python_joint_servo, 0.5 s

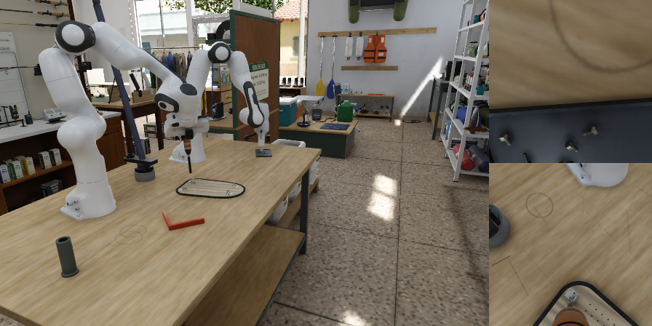R joints 27 -13 27 150 54 50 57, 256 24 234, -38 40 -83, 69 72 3, 33. L joints -24 19 -10 150 17 12 -30, 390 618 37, 0 0 -100, -35 94 0, 14. Camera 1134 -1221 605, -40 86 -32, 91 42 -2
right.servo_j([0.468, -0.227, 0.469, 2.611, 0.951, 0.881, 0.999])
right.gripper.move(0.033)
left.servo_j([-0.418, 0.337, -0.179, 2.620, 0.299, 0.203, -0.528])
left.gripper.move(0.014)

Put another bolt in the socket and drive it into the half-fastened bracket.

right.servo_j([0.468, -0.229, 0.468, 2.610, 0.951, 0.883, 0.999])
right.gripper.move(0.023)
left.servo_j([-0.429, 0.360, -0.162, 2.614, 0.313, 0.180, -0.536])
